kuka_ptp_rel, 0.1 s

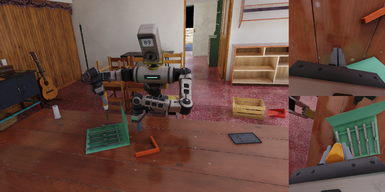R joints 90 70 -70 115 -66 103 111, 347 -266 951, -12 23 -97, 88 48 1, 33. L joints 66 8 -75 96 -113 102 164, 379 -33 786, 0 0 -100, 99 -15 0, 2. Torso joints 300. Base. Camera 1347 304 1417, -89 -27 -37, -26 96 -6

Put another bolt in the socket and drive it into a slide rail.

R: GRIP(22.6)
L: PTP_REL {A1 0.85, A2 0.28, A3 -0.41, A4 0.18, A5 0.93, A6 -0.30, A7 -6.48}
L: GRIP(0.0)
